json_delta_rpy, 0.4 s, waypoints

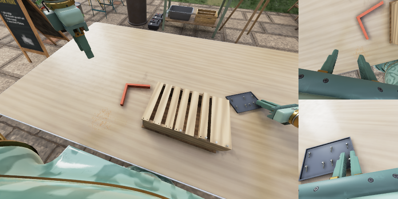R 615 -404 22, 75 38 -54, 45 -89 0, 11. L 452 330 245, -1 0 -100, -50 -86 1, 49. Base. Head 18 57. Camera 196 21 461, 52 17 -84, 31 -95 0

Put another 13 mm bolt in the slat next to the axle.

{"right": {"position": {"x": 0.0, "y": 0.5, "z": 0.6}, "rotation": {"roll": 0.0, "pitch": -0.1, "yaw": 0.2}}, "left": {"position": {"x": 0.3, "y": -0.2, "z": 0.1}}, "base": {"forward": 0.1, "left": 0.6, "turn_left": 0.0}}
